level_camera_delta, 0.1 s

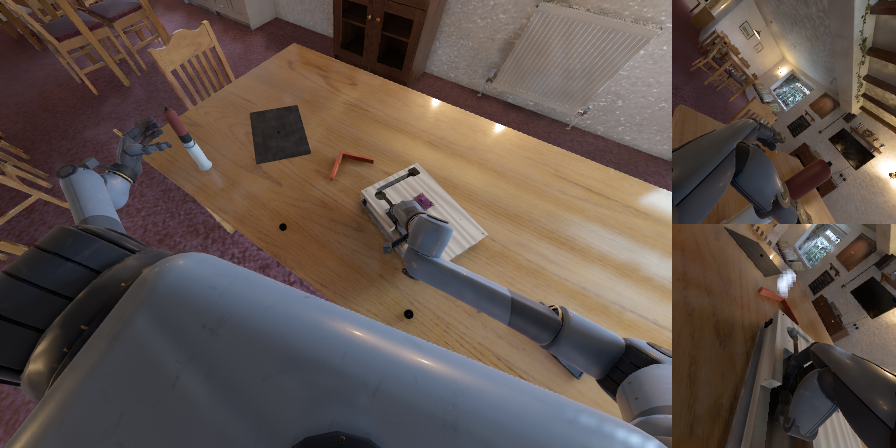R 196 610 317, 20 98 9, -18 -5 98, 0, tips 18 39 107, 24 53 108, 6 43 73, -13 41 65. L -525 475 552, 77 -2 64, 64 1 -77, 96, tips 17 13 122, 29 -106 124, 6 -107 125, -18 -107 121. Base. Head 21 62. Camera 648, 0 88 47, 100 0 0

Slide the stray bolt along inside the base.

R500495500500500500500t500502500i500498500m500500497r500500497 L500500500t500500500i500500500m500500500r500501500 B500500500
